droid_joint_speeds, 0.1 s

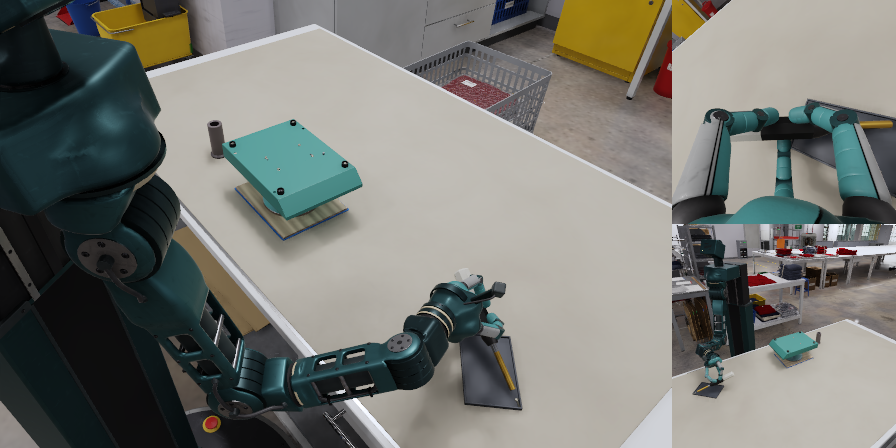R joints -18 10 104 75 -59 92, 511 310 80, 48 66 -58, 15 -71 -69, 24, tips 0 -16 146, 13 8 146, -26 15 151. Torso joints 546. Base. Camera 450 -329 813, -25 70 -67, 94 33 1

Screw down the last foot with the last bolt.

[-0.14, -0.02, 0.01, -0.19, 0.36, 0.06, 0.94, 0.000, 0.000, 0.000, 0.000, 0.000, 0.000, 0.000, 0.000, 0.000, 0.000, 0.000, 0.000, 0.00]
